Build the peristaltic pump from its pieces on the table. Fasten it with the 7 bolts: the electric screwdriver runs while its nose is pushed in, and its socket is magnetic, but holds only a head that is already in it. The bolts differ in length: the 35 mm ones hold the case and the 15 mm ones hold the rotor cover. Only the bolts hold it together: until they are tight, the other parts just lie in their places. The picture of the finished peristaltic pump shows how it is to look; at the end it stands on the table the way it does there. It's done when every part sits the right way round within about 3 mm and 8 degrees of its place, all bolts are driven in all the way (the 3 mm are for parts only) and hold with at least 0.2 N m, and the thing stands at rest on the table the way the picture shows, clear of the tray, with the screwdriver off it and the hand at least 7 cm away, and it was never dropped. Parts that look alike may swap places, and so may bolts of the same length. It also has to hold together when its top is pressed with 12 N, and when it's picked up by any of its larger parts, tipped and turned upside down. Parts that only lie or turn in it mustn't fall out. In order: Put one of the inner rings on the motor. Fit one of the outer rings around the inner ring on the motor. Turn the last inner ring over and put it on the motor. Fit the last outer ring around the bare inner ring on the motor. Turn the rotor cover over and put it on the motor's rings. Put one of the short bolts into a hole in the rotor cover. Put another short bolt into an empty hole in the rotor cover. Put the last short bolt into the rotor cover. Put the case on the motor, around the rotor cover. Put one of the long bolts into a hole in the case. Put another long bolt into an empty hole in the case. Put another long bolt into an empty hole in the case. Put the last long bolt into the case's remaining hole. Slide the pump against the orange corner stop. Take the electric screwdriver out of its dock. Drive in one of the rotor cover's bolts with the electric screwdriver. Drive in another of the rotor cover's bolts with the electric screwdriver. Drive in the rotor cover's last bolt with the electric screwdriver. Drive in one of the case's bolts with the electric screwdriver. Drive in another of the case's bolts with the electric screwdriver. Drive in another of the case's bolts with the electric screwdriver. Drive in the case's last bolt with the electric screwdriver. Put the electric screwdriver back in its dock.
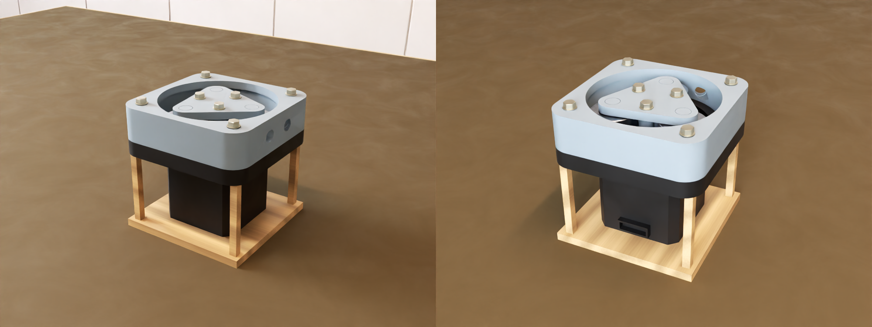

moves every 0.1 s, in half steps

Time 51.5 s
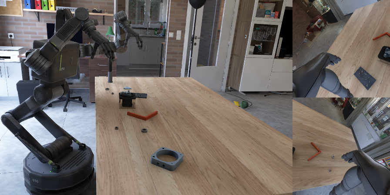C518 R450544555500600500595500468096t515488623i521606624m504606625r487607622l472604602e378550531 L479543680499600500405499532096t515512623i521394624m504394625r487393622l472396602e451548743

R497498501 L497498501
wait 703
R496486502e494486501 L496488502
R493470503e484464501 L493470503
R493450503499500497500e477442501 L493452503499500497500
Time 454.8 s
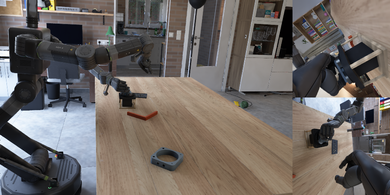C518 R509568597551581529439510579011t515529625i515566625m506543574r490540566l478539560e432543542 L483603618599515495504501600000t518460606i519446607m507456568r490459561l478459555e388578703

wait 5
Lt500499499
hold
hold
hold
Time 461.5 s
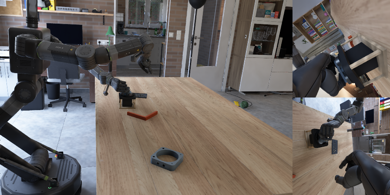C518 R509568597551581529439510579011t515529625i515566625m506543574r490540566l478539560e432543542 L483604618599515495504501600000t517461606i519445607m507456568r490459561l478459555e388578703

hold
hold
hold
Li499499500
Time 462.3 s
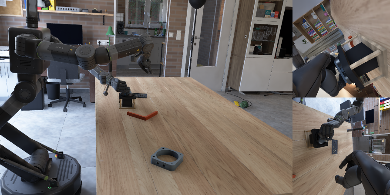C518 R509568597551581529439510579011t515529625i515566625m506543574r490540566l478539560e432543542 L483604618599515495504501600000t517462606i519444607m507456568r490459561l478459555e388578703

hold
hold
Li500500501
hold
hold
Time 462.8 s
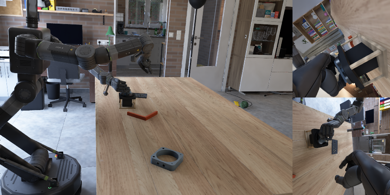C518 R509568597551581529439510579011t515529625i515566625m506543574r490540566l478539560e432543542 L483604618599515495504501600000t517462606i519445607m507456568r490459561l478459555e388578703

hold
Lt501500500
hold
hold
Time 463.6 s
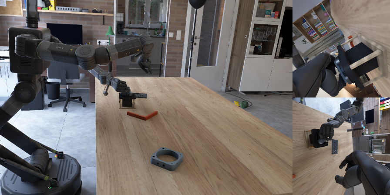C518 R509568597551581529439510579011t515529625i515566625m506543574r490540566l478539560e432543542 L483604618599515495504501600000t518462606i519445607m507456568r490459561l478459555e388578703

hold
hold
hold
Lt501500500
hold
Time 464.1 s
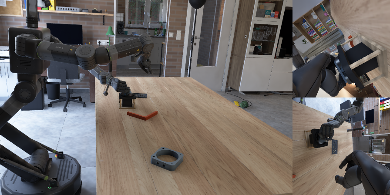C518 R509568597551581529439510579011t515529625i515566625m506543574r490540566l478539560e432543542 L483604618599515495504501600000t517461606i519445607m507456568r490459561l478459555e388578703

hold
Li500501501
hold
hold
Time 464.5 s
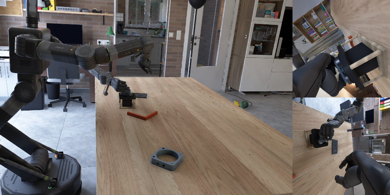C518 R509568597551581529439510579011t515529625i515566625m506543574r490540566l478539560e432543542 L483604618599515495504501600000t518461606i519445607m507456568r490459561l478459555e388578703

Lt501500501
hold
hold
hold
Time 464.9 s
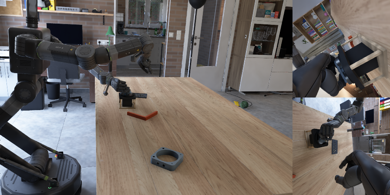C518 R509568597551581529439510579011t515529625i515566625m506543574r490540566l478539560e432543542 L483604618599515495505501600000t518462606i519445608m507456568r490459561l478459555e388578703

Li499500499
hold
hold
hold
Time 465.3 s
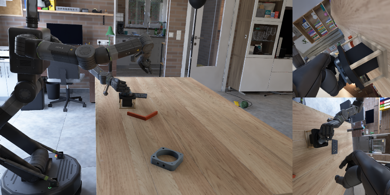C518 R509568597551581529439510579011t515529625i515566625m506543574r490540566l478539560e432543542 L483604618599515495504501600000t518461606i519445607m507456568r490459561l478459555e388578703

Li500500499
Lt500500499
hold
hold
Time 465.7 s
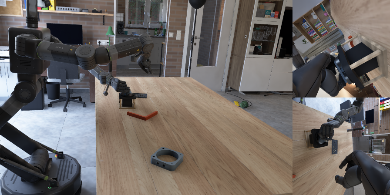C518 R509568597551581529439510579011t515529625i515566625m506543574r490540566l478539560e432543542 L483604618599515495504501600000t518461606i519445606m507456568r490459561l478459555e388578703

hold
Li499500500
hold
Lt500501501i499500501
hold
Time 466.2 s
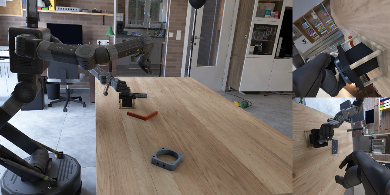C518 R509568597551581529439510579011t515529625i515566625m506543574r490540566l478539560e432543542 L483604618599515495504501600000t517462606i519445607m507456568r490459561l478459555e388578703

hold
L499498502
hold
Lt501500500
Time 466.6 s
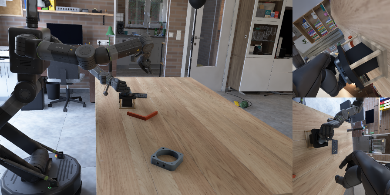C518 R509568597551581529439510579011t515529625i515566625m506543574r490540566l478539560e432543542 L483604618599515495505501600000t517462606i519445607m507456568r490459561l478459555e388578703

hold
hold
hold
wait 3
Lt501499500
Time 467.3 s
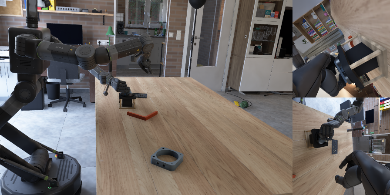C518 R509568597551581529439510579011t515529625i515566625m506543574r490540566l478539560e432543542 L483604618599515495504501600000t518462606i519445607m507456568r490459561l478459555e388578703

Li500500499
hold
hold
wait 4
Lt500501500i499501500
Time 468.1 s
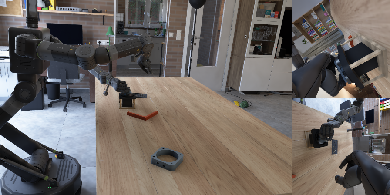C518 R509568597551581529439510579011t515529625i515566625m506543574r490540566l478539560e432543542 L483604618599515495504501600000t518461606i519445607m507456568r490459561l478459555e388578703

hold
Li499501501
hold
hold
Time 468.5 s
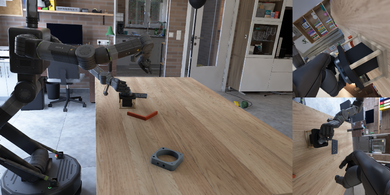C518 R509568597551581529439510579011t515529625i515566625m506543574r490540566l478539560e432543542 L483604618599515495504501600000t518462606i519445608m507456568r490459561l478459555e388578703

hold
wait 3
Li500500499
hold
Lt501500501
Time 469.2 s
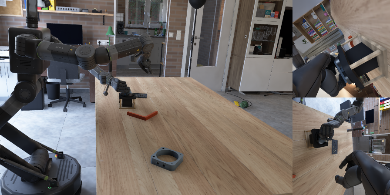C518 R509568597551581529439510579011t515529625i515566625m506543574r490540566l478539560e432543542 L483604618599515495504501600000t518462606i519445607m507456568r490459561l478459555e388578703

hold
hold
hold
hold
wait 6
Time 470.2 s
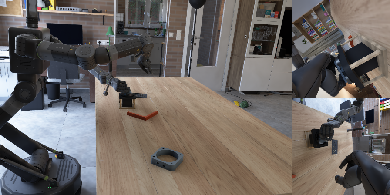C518 R509568597551581529439510579011t515529625i515566625m506543574r490540566l478539560e432543542 L483604618599515495504501600000t518462606i519445607m507456568r490459561l478459555e388578703

Lt500500499
Lt500503500i499496500
Lt500507500i498492500m500500502r500500502l500500501
Lt500509500i498491500r500501503l500500502
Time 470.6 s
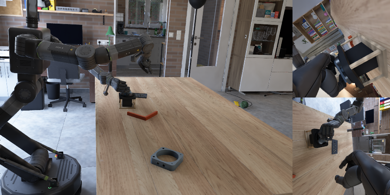C518 R509568597551581529439510579011t515529625i515566625m506543574r490540566l478539560e432543542 L483604618599515495504501600003t517466606i518440607m507456569r490459562l478459555e388578703

Lt500508500i498493501m500499503r500502503
Li499496501m500500504r500501503l500500502
Lm500500504r500500503l501501503
Lt501497500i500503499m500501501r500499500l501501501
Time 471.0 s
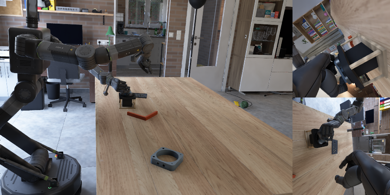C518 R509568597551581529439510579011t515529625i515566625m506543574r490540566l478539560e432543542 L483604618599515495504501600011t517471606i517434608m507456573r490460566l479460559e388578703

L497496501m500500498r500499498l500501499
L494494501m500500497r500500497l500500497
L490492500m500500497r500500497
L487490501
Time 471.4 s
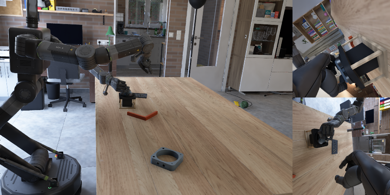C518 R509568597551581529439510579011t515529625i515566625m506543574r490540566l478539560e432543542 L482603618599515495504501600006t518468606i518437607m507456570r490459562l479460556e388578703

L489490502m500500498r500499498l500500499
L492492502t500499500i500501500
hold
Lt500499500i500501500
Lt500501501i500500501m499500506r500501505l500501504
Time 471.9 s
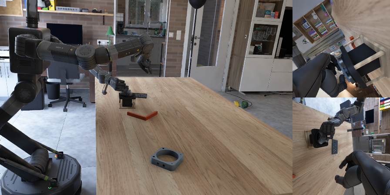C518 R509568597551581529439510579011t515529625i515566625m506543574r490540566l478539560e432543542 L481602618599515495504501600005t518467606i518438607m507456568r490459561l479460555e388577705

hold
Lm500500502
Lm500500502
Lm500500501
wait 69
L496494502
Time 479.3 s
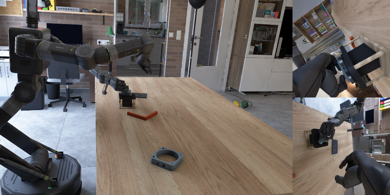C518 R509568597551581529439510579011t515529625i515566625m506543574r490540566l478539560e432543542 L481602618599515495504501600006t518468607i518438608m506457574r490460566l478461559e388577705

L495488504
L493482503500498500500t500498499i500501499
L492476504497496501500t500496498i500504498m500500499r500500499l501499499
L493472507493494503500t500493497i501506497m500500497r500500497l501499497
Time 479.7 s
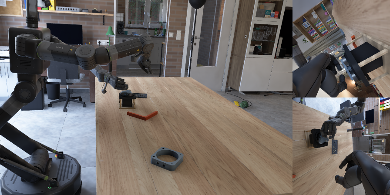C518 R509568597551581529439510579011t515529625i515566625m506543574r490540566l478539560e432543542 L480599618599515497503502600004t518466606i518439607m506457574r490460566l479461559e389574706

L494472513491488506500t500493497i501507497m500500497
L496472517485484507500m500500497r500500497l500500497
L501478520480478511500t500505503i499496503m500500502r500500502l500500502e502492504
L507482525478476511500m500500502r500500502l500501503
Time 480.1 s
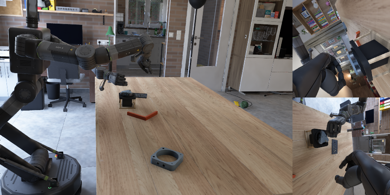C518 R509568597551581529439510579011t515529625i515566625m506543574r490540566l478539560e432543542 L480595622598521506492512599000t518461604i519444605m506457571r490460563l479461556e389571708

L511484527475474512500
L510488531475472512500m500499502r500500502
L508488530475472512500t500501500l500500501
L508490530476472513500
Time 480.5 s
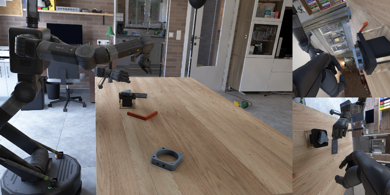C518 R509568597551581529439510579011t515529625i515566625m506543574r490540566l478539560e432543542 L482593628593531518474525593004t518466607i518439608m506457573r490460565l479461559e389573707

L509492528475472512500m500500501
L509494528475472512500e502508490
L510498531474472513500
L512496532476472513500
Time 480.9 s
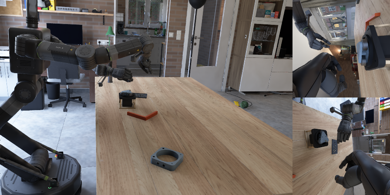C518 R509568597551581529439510579011t515529625i515566625m506543574r490540566l478539560e432543542 L484593634585544529453537580004t518467607i518439608m506456574r490460566l479461560e389575705

L510500531476472513500
L510500531475472512500
L510502531475472512500
L508504530476472513500
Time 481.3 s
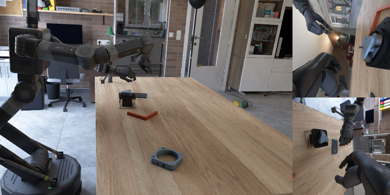C518 R509568597551581529439510579011t515529625i515566625m506543574r490540566l478539560e432543542 L487594642572560536433545559004t518467607i518439608m506457574r490460566l479461560e389577702

L508506530476472513500
L509508533475472512500
L509510533475472512500e506502485
L509514536474472513500
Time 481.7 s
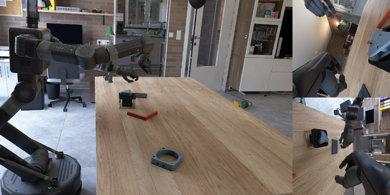C518 R509568597551581529439510579011t515529625i515566625m506543574r490540566l478539560e432543542 L488597648558573538419546536004t518467607i518439608m506457574r490460566l479461560e390579699

L510512534475472512500
L512514532476472513500
L512514532476472513500
L512516535475472512500
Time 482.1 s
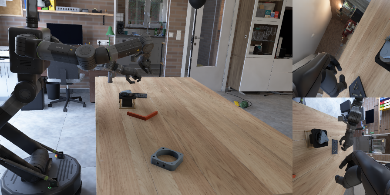C518 R509568597551581529439510579011t515529625i515566625m506543574r490540566l478539560e432543542 L491601655542584534410541511004t518467607i518439608m506457574r490460566l479461560e391579695

L512518535475472512500
L512520535475472512500
L512524535476472513500
L512528535476472513500
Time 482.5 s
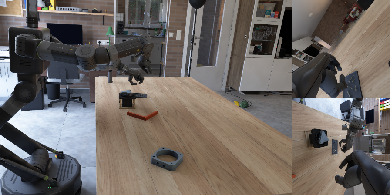C518 R509568597551581529439510579011t515529625i515566625m506543574r490540566l478539560e432543542 L493607662528593525406532485004t518467607i518439608m506457574r490460566l479461560e393580691

L510528534474472513500
L508528535475474512500
L508530535478474511500
L507536532482478509500
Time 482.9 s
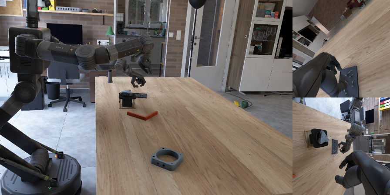C518 R509568597551581529439510579011t515529625i515566625m506543574r490540566l478539560e432543542 L495614668515598512409518463004t518467607i518439608m506457574r490460566l479461560e395579688

L506540526484482509500
L505542518488486506500
L504536512493492503500
L503530507497496501500
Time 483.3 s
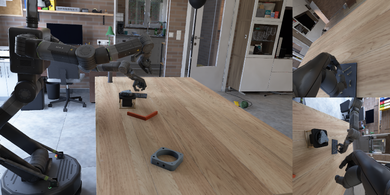C518 R509568597551581529439510579011t515529625i515566625m506543574r490540566l478539560e432543542 L497622671509600505413510452004t518467607i518439608m506457574r490460566l479461560e396578684

L502522504
L500512500
hold
L497498501
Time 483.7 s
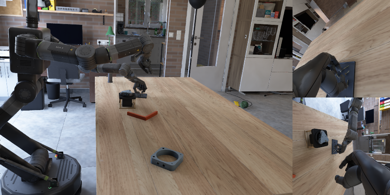C518 R509568597551581529439510579011t515529625i515566625m506543574r490540566l478539560e432543542 L497626672509600505413510451004t518467607i518439608m506457574r490460566l479461560e396579683

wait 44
L498498499
L501500498
L502502497498502499500
L502504497
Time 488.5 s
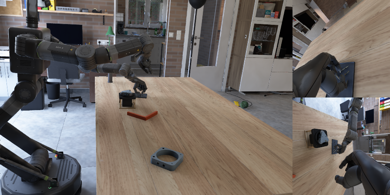C518 R509568597551581529439510579011t515529625i515566625m506543574r490540566l478539560e432543542 L498626671509600504413510452004t518467607i518439608m506457574r490460566l479461560e396578682

L502506497
L505506496
L504506498
L500506500
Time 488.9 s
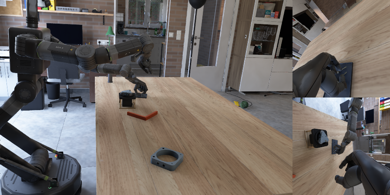C518 R509568597551581529439510579011t515529625i515566625m506543574r490540566l478539560e432543542 L499628670509600504413510452004t518467607i518439608m506457574r490460566l479461560e397578680

L497508501
L497508501
L497506501
L497504501
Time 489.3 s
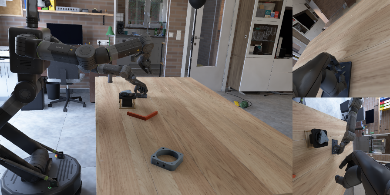C518 R509568597551581529439510579011t515529625i515566625m506543574r490540566l478539560e432543542 L499630670509600504413510452004t518467607i518439608m506457574r490460566l479461560e397578679

L497504501
L497502501
L496502502
hold
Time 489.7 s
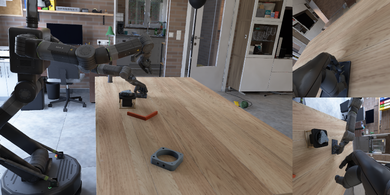C518 R509568597551581529439510579011t515529625i515566625m506543574r490540566l478539560e432543542 L499631670509600504413510452004t518467607i518439608m506457574r490460566l479461560e397578679

L499500502
L499500502
L497502501
hold
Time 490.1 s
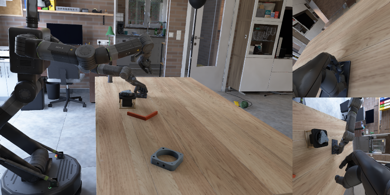C518 R509568597551581529439510579011t515529625i515566625m506543574r490540566l478539560e432543542 L499631670509600504413510452004t518467606i518439608m506457574r490460566l479461560e397578679

L497498501
hold
hold
hold
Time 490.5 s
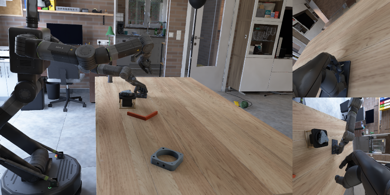C518 R509568597551581529439510579011t515529625i515566625m506543574r490540566l478539560e432543542 L499632670509600504413510452004t518467606i518439608m506457574r490460566l479461560e397578679

hold
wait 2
L498498503t500499500
Lt500498499i500503498m500500499r500500499l500500499
Lt500496498i501505497m500500497r500500497l501500497
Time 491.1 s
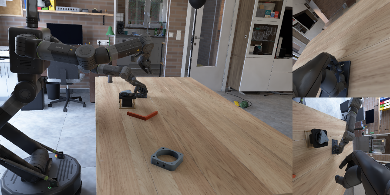C518 R509568597551581529439510579011t515529625i515566625m506543574r490540566l478539560e432543542 L499632670509600504413510452003t518466606i518440608m506457574r490460566l479461560e397578679

L497500501t500496498i501505498
L497500501m500500497r500500497l501499497
L497500501t500498500i500502500m500500497r500500497l501500497
Lt500498500m500500497l500500498
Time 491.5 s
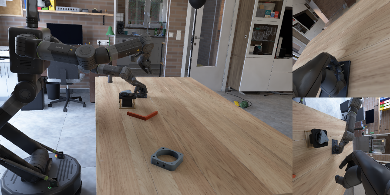C518 R509568597551581529439510579011t515529625i515566625m506543574r490540566l478539560e432543542 L499632670509600504413510452000t518462604i519444606m506457570r491460562l480461556e397578679

L497502501i500502500m500500497r500500497l500500498
Lt500498500i500502500m500500497l500500498
Lt500498500i500502500m500500497r499500497l500499498
Li500502500m500500497l500499498
